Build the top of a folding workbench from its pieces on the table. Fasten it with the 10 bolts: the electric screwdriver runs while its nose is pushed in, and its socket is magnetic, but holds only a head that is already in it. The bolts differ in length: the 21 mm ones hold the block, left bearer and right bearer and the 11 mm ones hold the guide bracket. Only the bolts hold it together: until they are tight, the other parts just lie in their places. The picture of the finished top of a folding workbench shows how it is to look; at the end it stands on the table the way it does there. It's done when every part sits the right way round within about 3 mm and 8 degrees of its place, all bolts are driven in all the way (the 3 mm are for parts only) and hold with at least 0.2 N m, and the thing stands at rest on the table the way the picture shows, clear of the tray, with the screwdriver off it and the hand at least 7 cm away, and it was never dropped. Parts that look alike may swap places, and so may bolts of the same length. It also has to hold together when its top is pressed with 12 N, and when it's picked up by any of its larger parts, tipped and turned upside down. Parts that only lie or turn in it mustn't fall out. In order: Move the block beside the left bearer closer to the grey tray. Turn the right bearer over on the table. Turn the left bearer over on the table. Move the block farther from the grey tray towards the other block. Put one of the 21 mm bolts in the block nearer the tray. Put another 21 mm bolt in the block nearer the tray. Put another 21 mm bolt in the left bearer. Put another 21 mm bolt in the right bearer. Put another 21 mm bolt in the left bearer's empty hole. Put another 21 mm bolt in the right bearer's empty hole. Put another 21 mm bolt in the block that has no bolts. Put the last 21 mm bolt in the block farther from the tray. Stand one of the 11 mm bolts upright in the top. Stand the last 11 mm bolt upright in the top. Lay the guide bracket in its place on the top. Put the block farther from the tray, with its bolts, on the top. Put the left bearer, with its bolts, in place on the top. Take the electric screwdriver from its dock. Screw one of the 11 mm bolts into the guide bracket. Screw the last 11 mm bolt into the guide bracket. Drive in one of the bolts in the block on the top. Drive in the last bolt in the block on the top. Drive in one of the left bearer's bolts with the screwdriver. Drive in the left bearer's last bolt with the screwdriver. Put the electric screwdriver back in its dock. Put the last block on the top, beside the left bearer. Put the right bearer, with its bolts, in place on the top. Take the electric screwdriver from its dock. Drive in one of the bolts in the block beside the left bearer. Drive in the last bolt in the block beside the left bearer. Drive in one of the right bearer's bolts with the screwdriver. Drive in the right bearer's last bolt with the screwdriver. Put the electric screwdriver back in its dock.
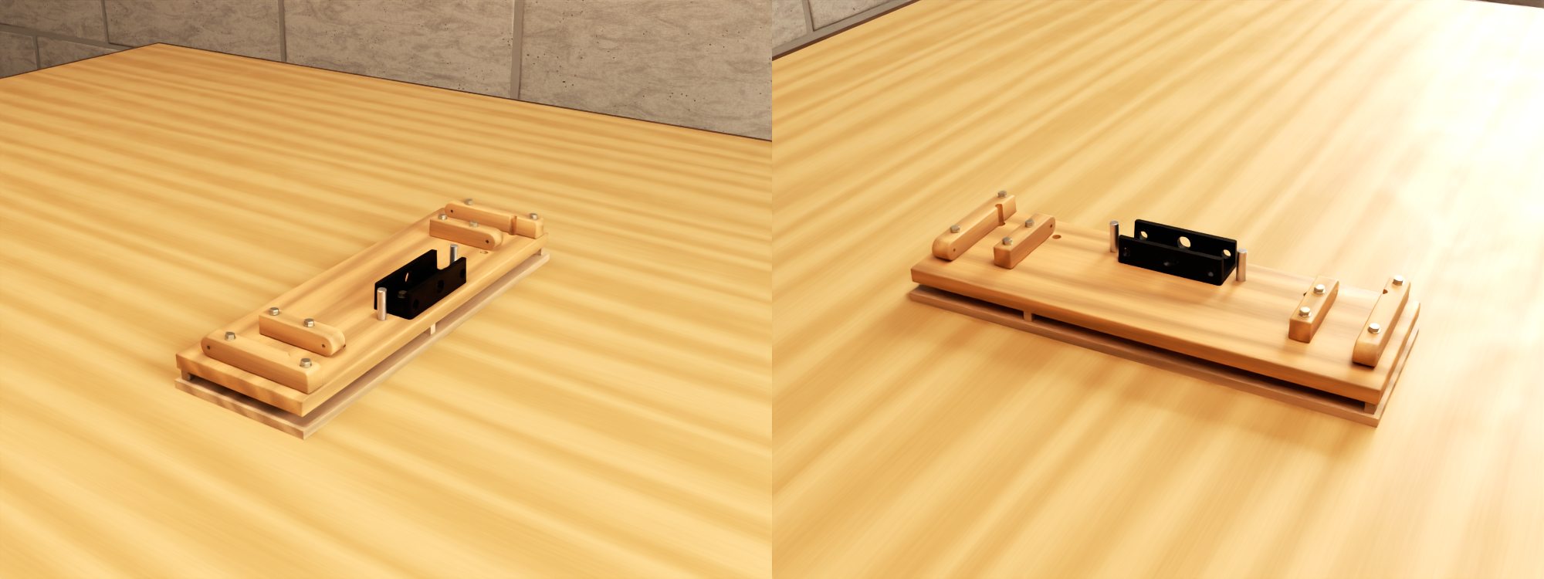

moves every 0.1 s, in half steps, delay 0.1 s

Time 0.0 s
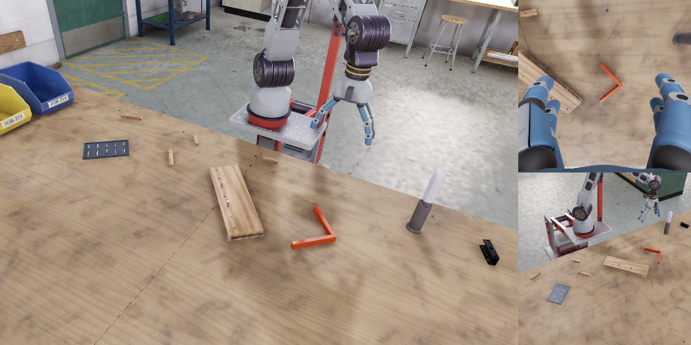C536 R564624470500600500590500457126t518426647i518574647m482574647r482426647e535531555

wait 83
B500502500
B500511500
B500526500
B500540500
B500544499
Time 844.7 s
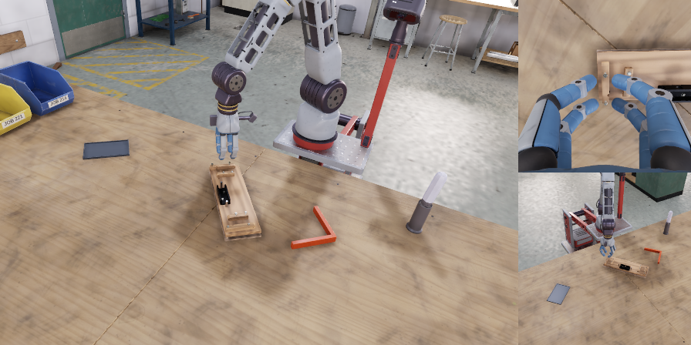C536 R486671506501600500525500403019t519483647i518517646m482517647r482483646e537540543

R500450500e497448502
R500460500e496456501
R500474497
hold
hold
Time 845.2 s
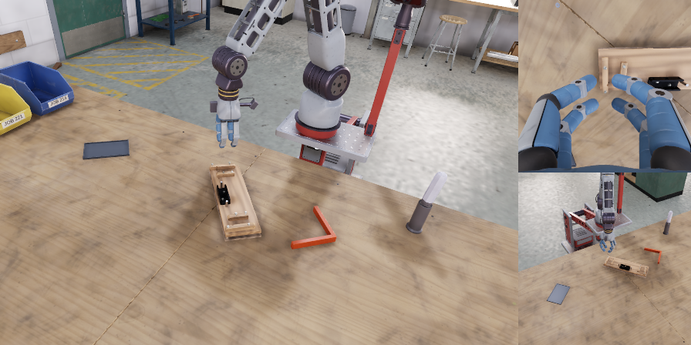C536 R486661506501600500525500403019t519483647i518517646m482517647r482483646e537529544

hold
hold
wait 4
R504498499500498500500t500497500i500503501m500503500r500496501
R513496494500496500500t500493500i500507501m500507500r500493501
R531490491500492500500t500490500i500510500m500510500r500490500
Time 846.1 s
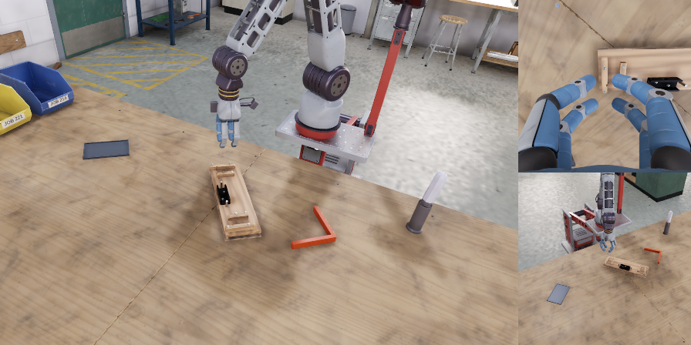C536 R487661505501600500526500403022t519481647i518518647m482518647r482482647e538529544

R550486489500486500500t500489500i500512500m500511500r500488500
R568482482500480500500t500489500i500512500m500512500r500488500
R581482474500478500500t500490500i500511500m500511500r500489500
R593478470500476500500
R598472469500474500500t500497500
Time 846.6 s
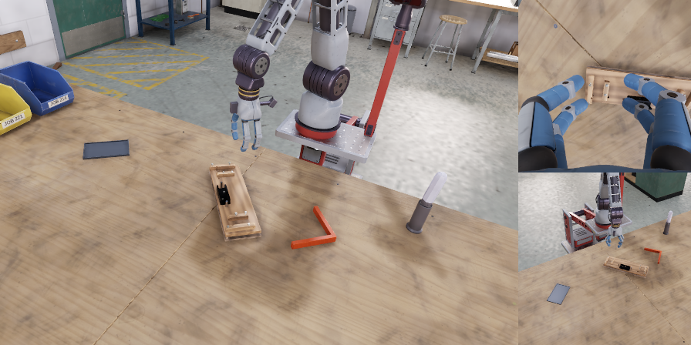C536 R503657500500600500540500408054t519465647i518534647m482534647r482466647e548526546

R598468469499474498500
R596472467500474497500
R594472464500474497500
R591474464499474498500
R589472468499474498500
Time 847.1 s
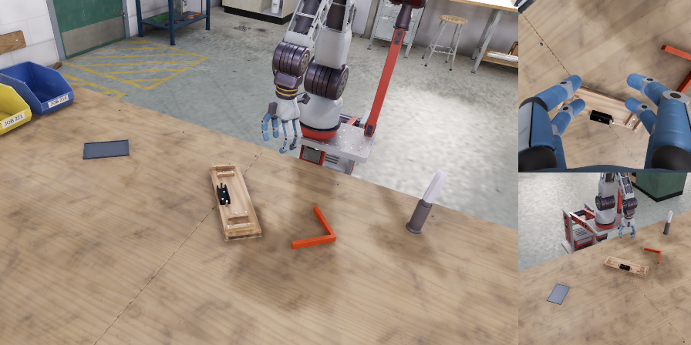C536 R531648490500600500563500422058t519463647i518537647m482537647r482464647e562523554

R592470468500474497500
R594470467500474497500
R592470465499474498500
R594474464499474498500
R598480466500474497500
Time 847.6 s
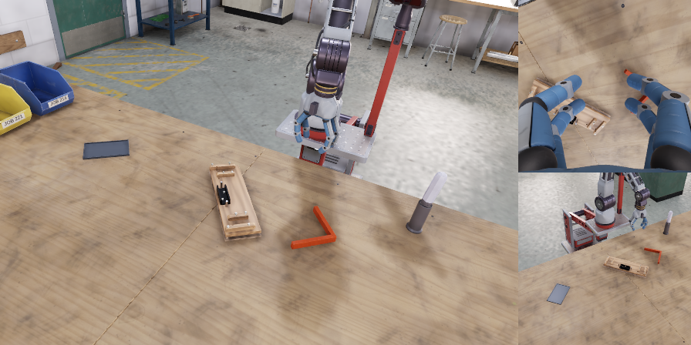C536 R552642482499600500578501437058t519463647i518537647m482537647r482464647e567522557

R598488466500474497500
R598490469499474498500
R598488469499474498500
R599486470500474500500
R598488469502474499500
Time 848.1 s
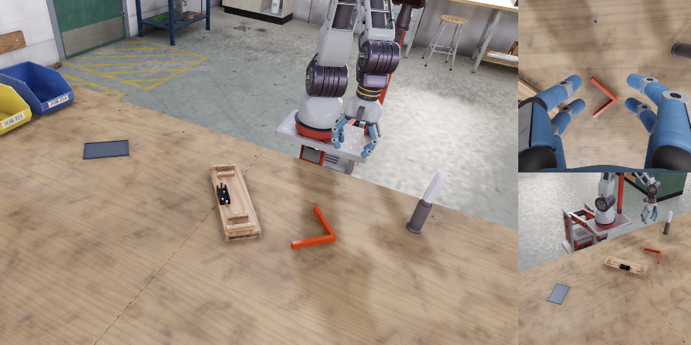C536 R578638474499600500590501457058t519463647i518537647m482537647r482464647e570523553

R598490466500474497500
R595490465500474497500
R598490469499474498500
R599494470499474498500
R598496469499474498500
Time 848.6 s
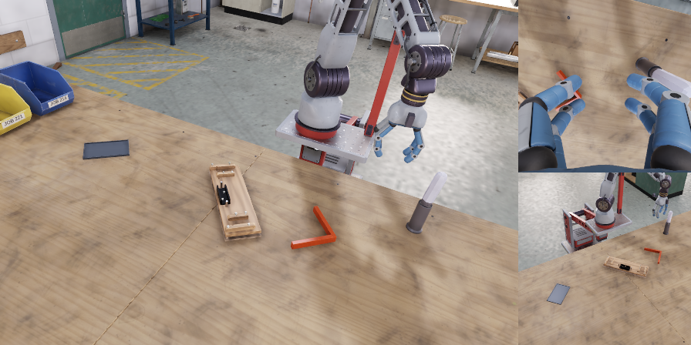C536 R604635465499600500598501480058t519463647i518537647m482537647r482464647e576525543

R594496467500474497500
R589492468500474497500
R580494469500476500500
R567496475500480500500
R549500481499486498500
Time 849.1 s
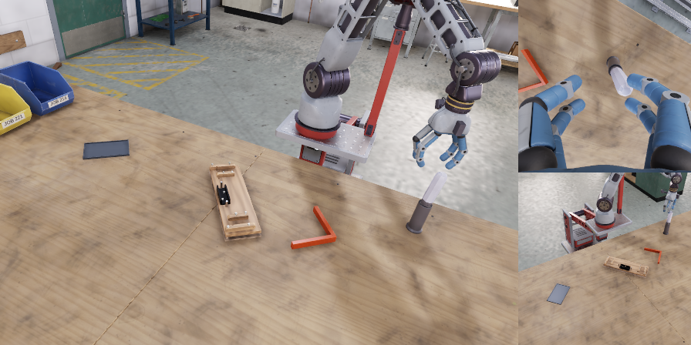C536 R627634457499600500600501503058t519463647i518537647m482537647r482464647e587529533

R528500490
R515502496499496498500
hold
R500500500502500499500
hold
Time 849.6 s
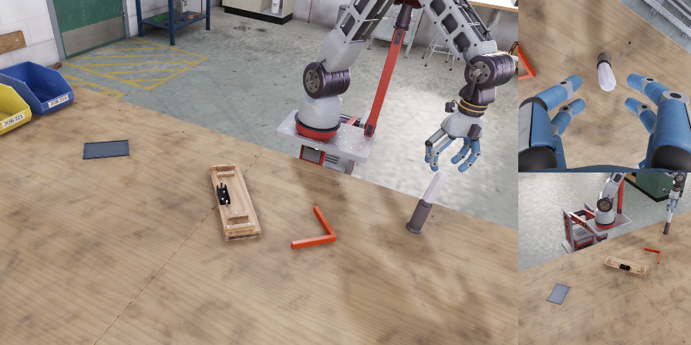C536 R632634455500600500600500508058t519463647i518537647m482537647r482464647e590531529

hold
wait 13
R502502499
R504506499500500503500
R507514499499500506500
R509528498502500509500
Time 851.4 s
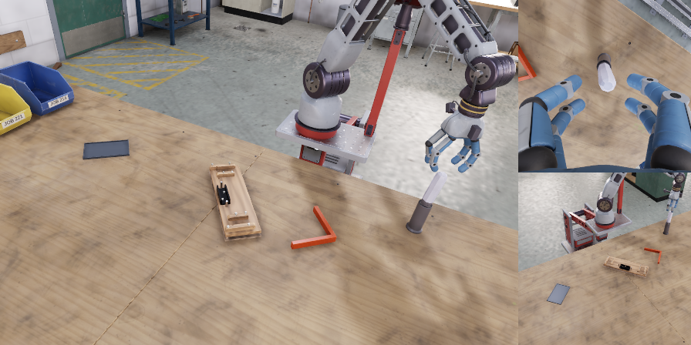C536 R633635455499600500600501508058t519463647i518537647m482537647r482464647e591531529

R509542495502500509500
R506554498501500507500
R500562500
R499570498
R498570497
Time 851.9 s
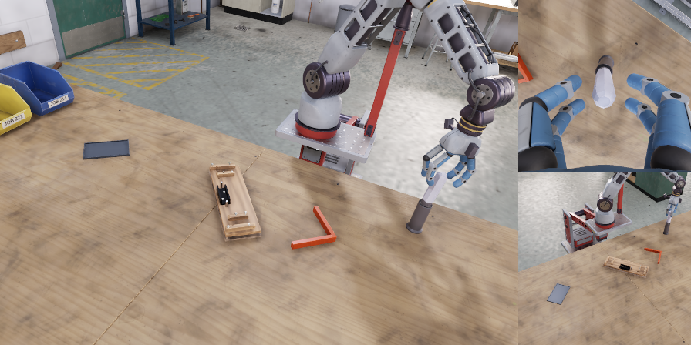C536 R634648454493600501599507508058t519463647i518537647m482537647r482464647e596535523

R496566498
R493558501
R493544501
R493530501
R497520502
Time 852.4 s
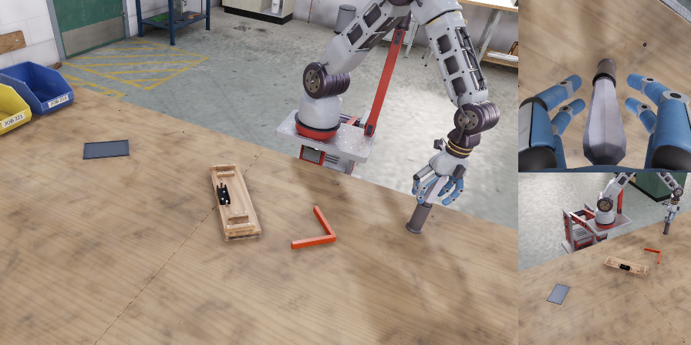C536 R633662454493600501599507508058t519463647i518537647m482537647r482464647e599540516

R500512503
R501506502
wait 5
R502502499
R502506499
R500510500e502512499
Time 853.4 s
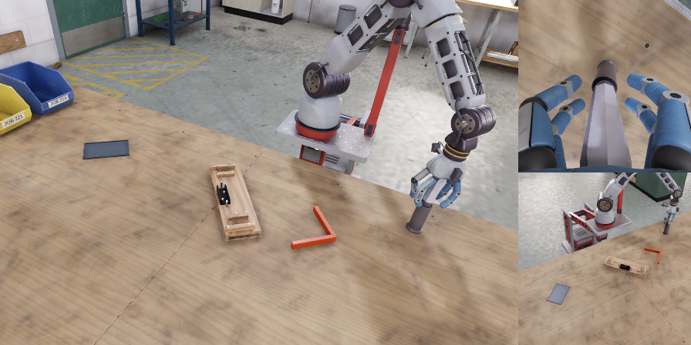C536 R632665454493600501599506508058t519463647i518537647m482537647r482464647e600541515

R500500500e500500500
hold
hold
hold
hold
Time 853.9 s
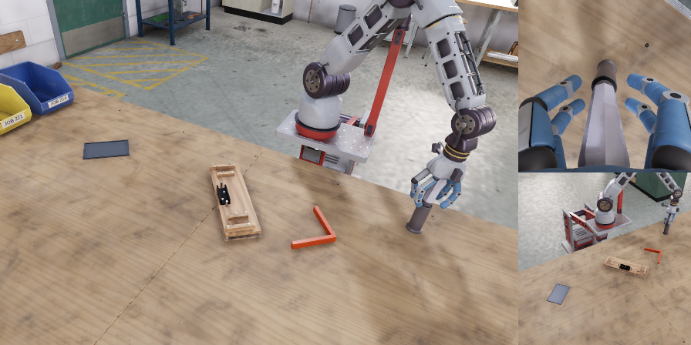C536 R632665454493600501599506508058t519463647i518537647m482537647r482464647e600541515

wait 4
Rt500503500i500497500m500497500r500503500
Rt500505500i500495500m500495500r500505500
Rt500505500i500495500m500495500r500505500
Rt500505500i500495500m500495500r500505500
Rt500505500i500495500m500494500r500505500
Rt500505500i500495500m500494500r500505500
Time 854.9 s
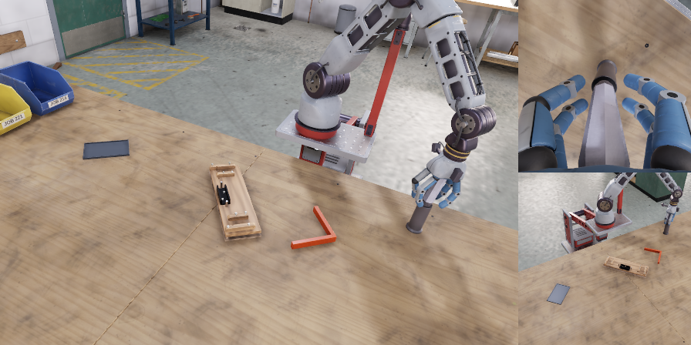C536 R632665454493600501599507508048t519469647i518532647m482532647r482468647e600541515

Rt500505500i500495500m500494500r500505500
Rt500505500i500495500m500494500r500505500
Rt500505500i500495500m500494500r500505500
Rt500505500i500495500m500494500r500505500
Rt500505500i500495500m500494500r500505500
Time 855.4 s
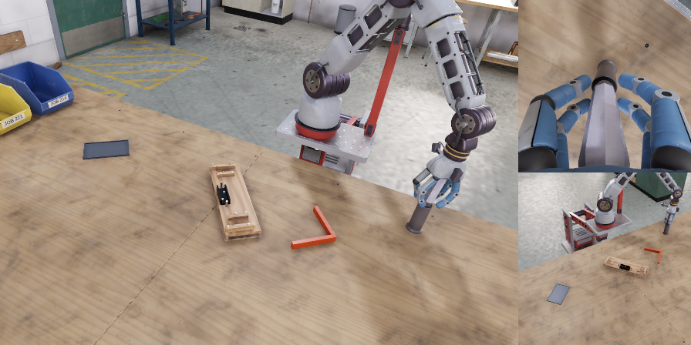C536 R632665454493600501599507508033t519476647i518525647m482523647r482475647e600541515

Rt500505500i500495500m500494500r500505500
Rt500505500i500495500m500494500r500505500
Rt500505500i500495500m500494500r500505500
Rt500505500i500495500m500494500r500505500
Rt500505500i500495500m500494500r500505500
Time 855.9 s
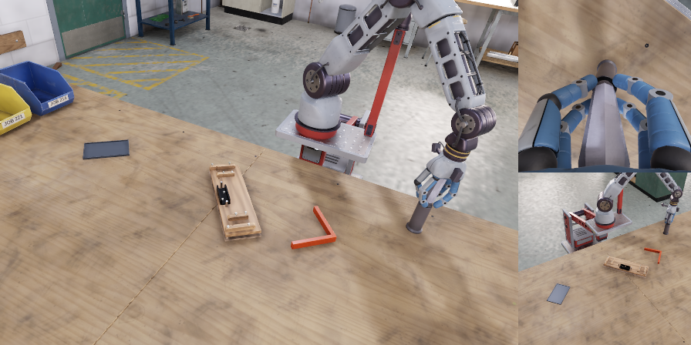C536 R632665454493600501599507508018t519484647i518518647m482515647r482482647e600541515

Rt500500499i500495500m500494500r500505500
Ri500495500m500494500r500505500
Ri500494500m500496500r500505500
Ri500494500m500499499r500506500
Ri500499499r500506499
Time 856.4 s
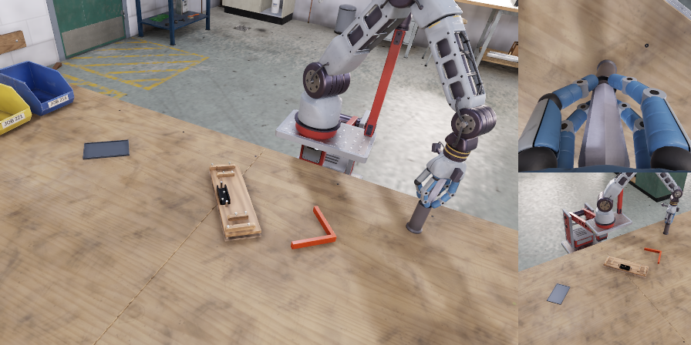C536 R633665454493600501599506508012t519485646i518512647m482509648r482489647e600541515

Ri500497498m500496498r500503498
Rt500510497i500483492m500481492r500516492
Rt500520491i500468482m500467481r500530482
Rt500527485i500459472m500460471r500539472
R500498500t499524486
R499494498m500463472r500539473
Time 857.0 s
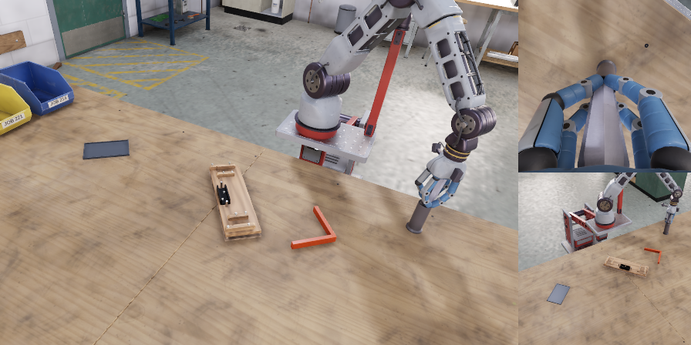C536 R633665454494600501599506508000t520493644i518507646m482504646r482492646e600541515

R499484498
R500474500i500463473
R500458500
R502444499
R504432499
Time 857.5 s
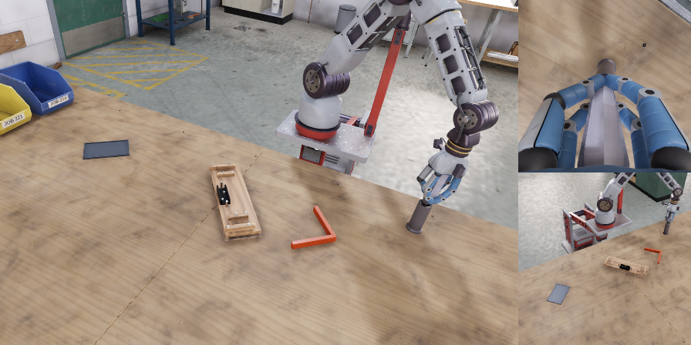C536 R633660454494600501599506508000t520494643i518506646m482503646r482493646e599539517

R507422499
R507420499
R506422501
R506438501
R504456499
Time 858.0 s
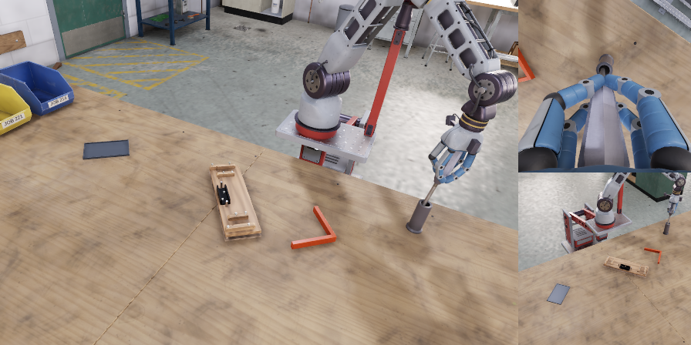C536 R634641454493600501599506508000t520494643i518506645m482503645r482493646e595534525

R502478499
R500490500
hold
hold
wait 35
R489500499500502500500
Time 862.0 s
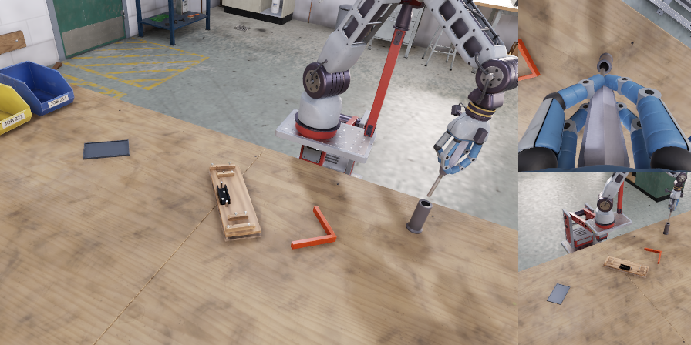C536 R635635454493600501599507508000t520494643i518506645m482503645r482493646e594533526

R475500497500504500500
R456500496499510498500
R442498495500514497500
R424498494500516497500
R414498491499518498500
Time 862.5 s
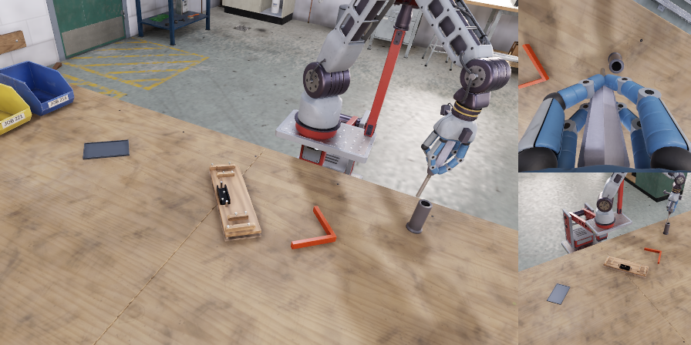C536 R624635453495600502600505500000t520494643i518506645m482503645r482493646e590532528

R410496492499520498500
R410496492500520500500
R408496494499520498500
R407496492499520498500
R405496493499518498500
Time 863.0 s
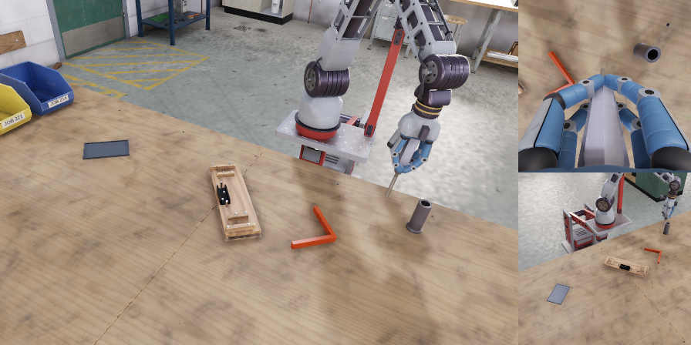C536 R600635451497600501598503482000t520494643i518505645m482503645r482493646e580529531

R408498494500518500500
R409492495499520498500
R409492495499520498500
R408492494499520498500
R409496491500520500500
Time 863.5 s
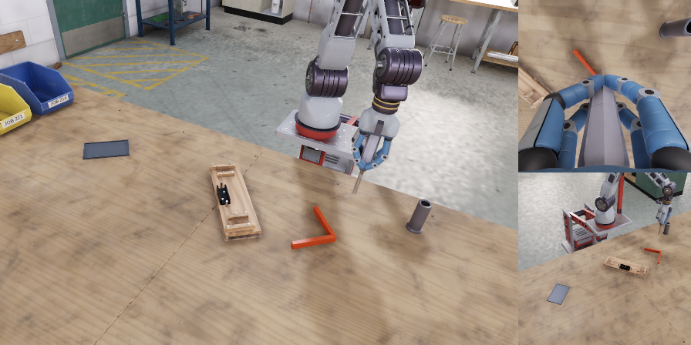C536 R576634450500600501594500465000t520494643i518505645m482503645r482493646e572527533

R411500491500520500500
R413506493500520500500
R414512494498518501500
R415516493500518503500
R414516491500520503500
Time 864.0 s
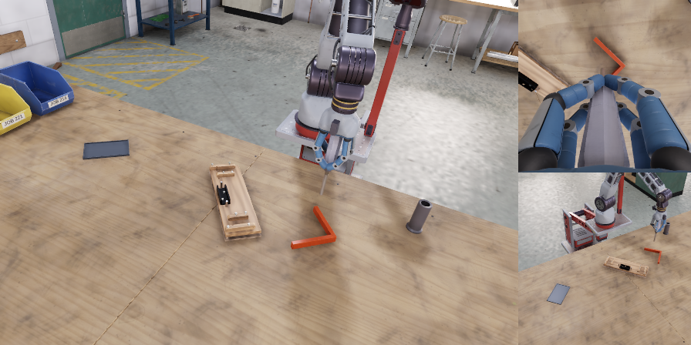C536 R550636448501600500585500448000t520494643i518505645m482503645r482493646e563529530

R411514491500520503500
R411514491498520501500
R413516493500520500500
R413516493500518500500
R414514491500518503500
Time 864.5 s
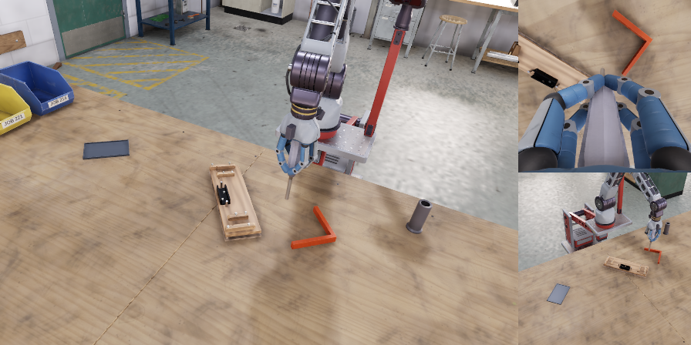C536 R527641446501600500574500433000t520494643i518505645m482503645r482493646e554532524

R413514493500520503500
R412516496501520502500
R412514496500518500500
R418514493498518501500
R432512495500516503500
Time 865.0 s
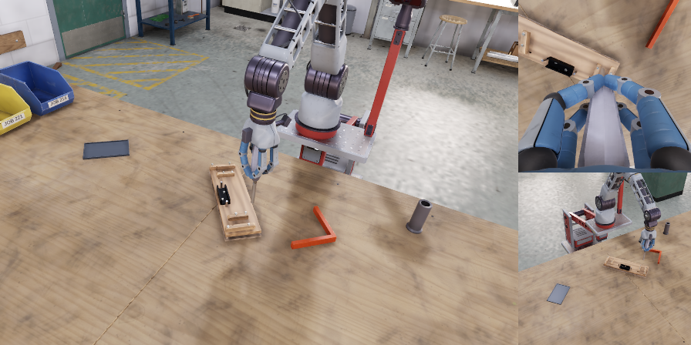C536 R506645445500600500563500422000t520494643i518505645m482503645r482493646e545536519

R451512496500512503500
R470510498
R484506500500502500500
R493502501500502500500
hold
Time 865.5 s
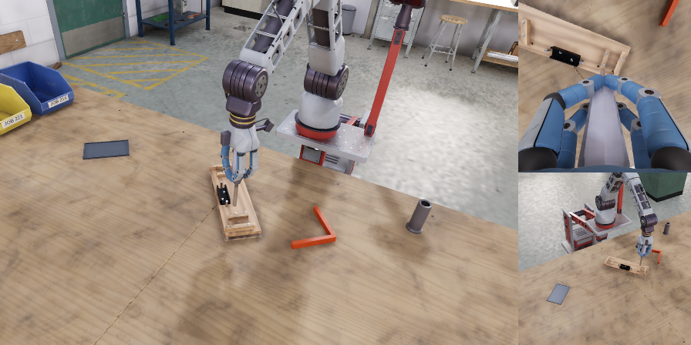C536 R496647444500600500557501418000t520494643i518505645m482503645r482493646e539540516

hold
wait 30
R501500502
R502504503499500498500
R504510502496500498500
R505514503496500498500
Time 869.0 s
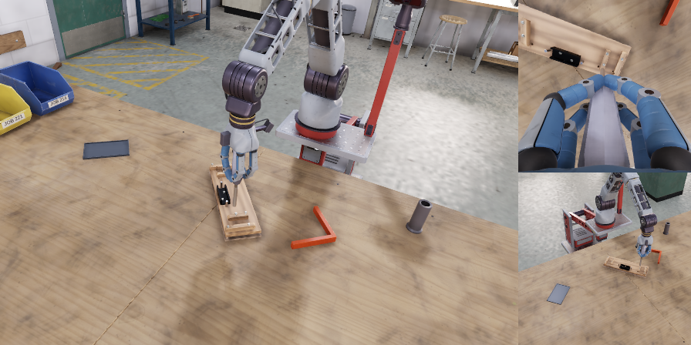C536 R497648445500600500557500418000t520494643i518505645m482503645r482493646e539540516

R505518503
R502520503499500498500
R501516502
R502510503
hold
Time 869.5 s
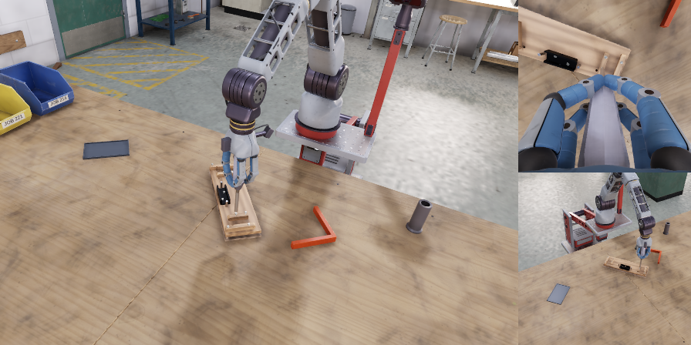C536 R498653445501600498557498418000t520494643i518505645m482503645r482493646e538540516

hold
hold
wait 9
R499500498
R497504500
R497508500
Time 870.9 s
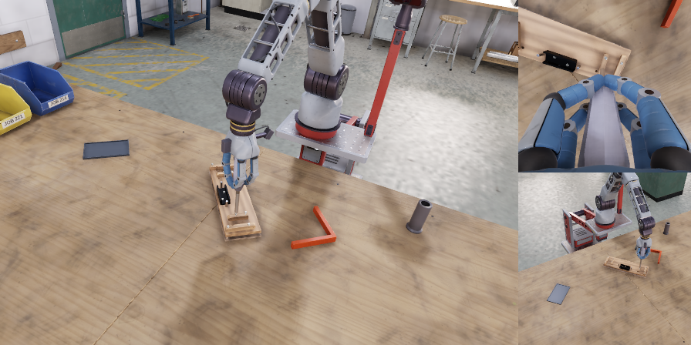C536 R498654445501600498557498418000t520494643i518505645m482503645r482493646e538540515

R500510500e500512500
R500508500
R500498500i500464474e499496498
hold
hold
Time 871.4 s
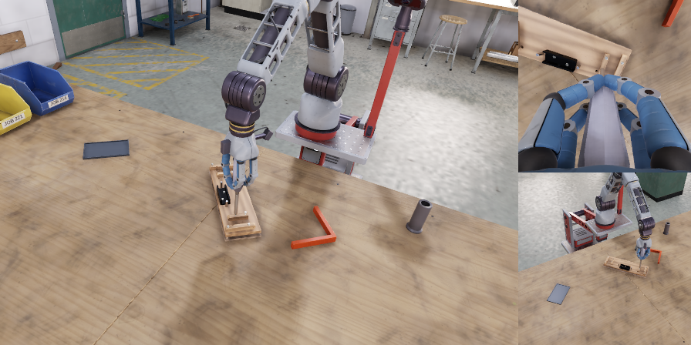C536 R497654445501600498557498418000t520494643i518505645m482503645r482492646e538541515

hold
hold
hold
hold
hold
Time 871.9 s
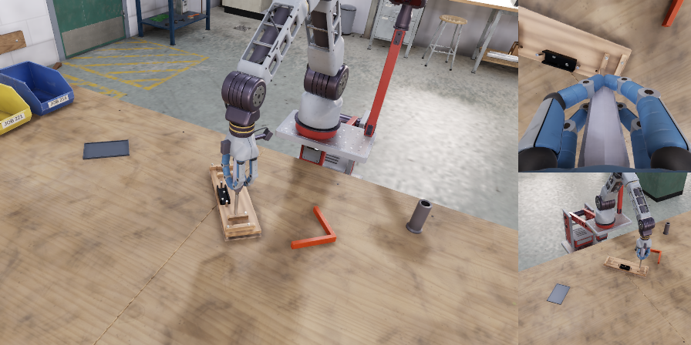C536 R497655445501600498557498418000t520494643i518505645m482503645r482492646e538541515

hold
hold
R500498500500504500500
R497500500500518500500
R497500500500532500500
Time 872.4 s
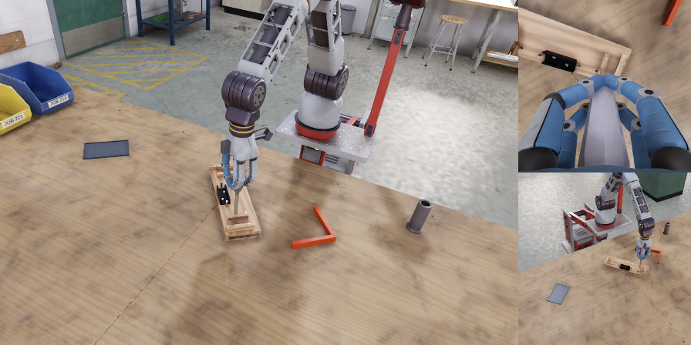C536 R497655445501600498552497415000t520494643i518505645m482503645r482492646e538541515

R496500501500538500500
R497498502500540500500
R500500503500540500500
R502500503501540502500
R502500503501540502500
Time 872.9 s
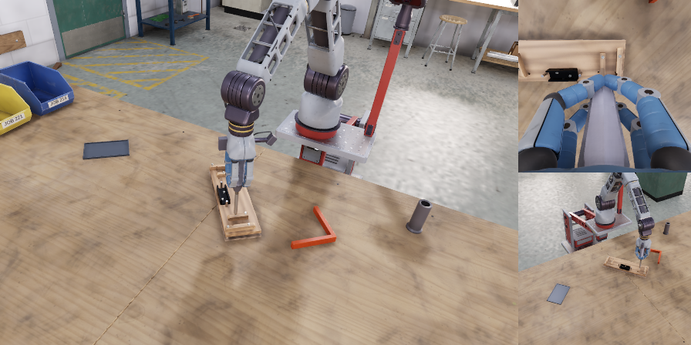C536 R497654446501600497522497403000t520494643i518505645m482503645r482492646e538541515

R503498500500538500500
R502498499500538500500
R502498496500540500500
R502498496500540500500
R500498497500540500500
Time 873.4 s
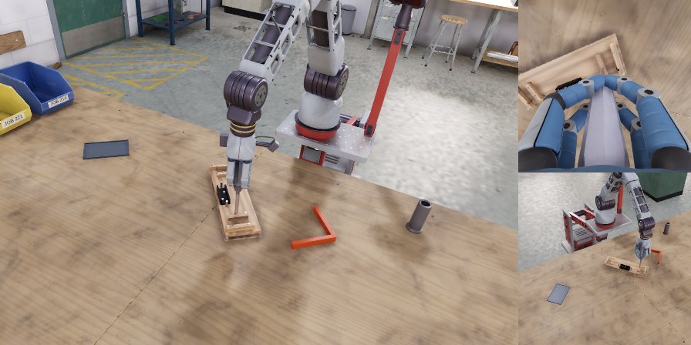C536 R497654445499600498486498401000t520494643i518505645m482503645r482492646e538540515

R498500497500538500500
R496498498500538500500
R496498498500540500500
R496498501500540500500
R497500502500540500500
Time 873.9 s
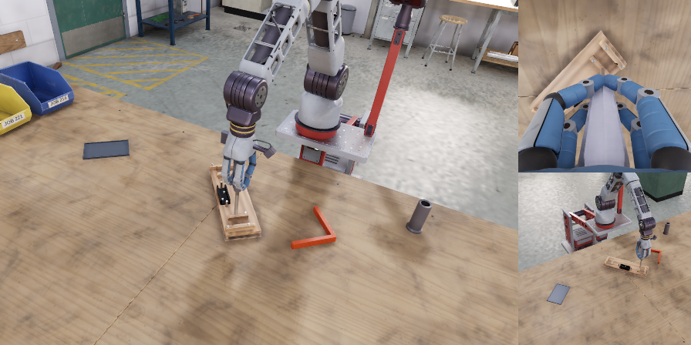C536 R497654445499600498452498412000t520494643i518505645m482503645r482492646e538541515

R498500504500540500500
R498498504500538500500
R500498503500538500500
R501498504501540502500
R502498503501540502500
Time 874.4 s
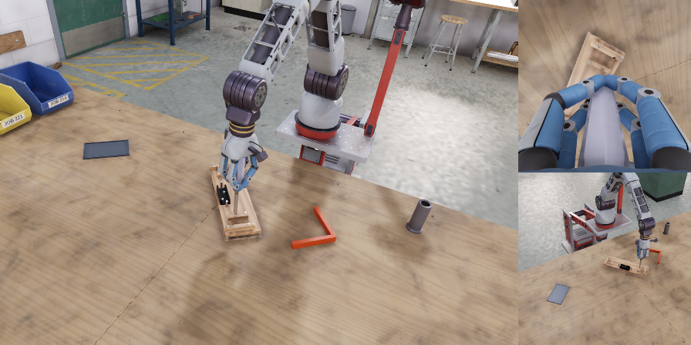C536 R496654446498600499424498435000t520494643i518505645m482503645r482492646e538541515

R503498500500538500500
R502498496500536500500
R500498497500522500500
hold
hold
